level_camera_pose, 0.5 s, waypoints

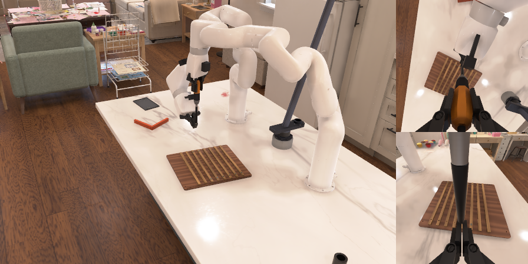R 0 846 1597, 40 51 -77, -89 0 -46, 2. L 12 651 1577, -2 100 1, 68 1 74, 27. Camera 1740, 1 49 87, 100 -2 0
R500711649540551423411500454002 L503663644498600501568501574027

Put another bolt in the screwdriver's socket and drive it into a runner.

R500711649540550423411500454000 L503663644499600502598501480001
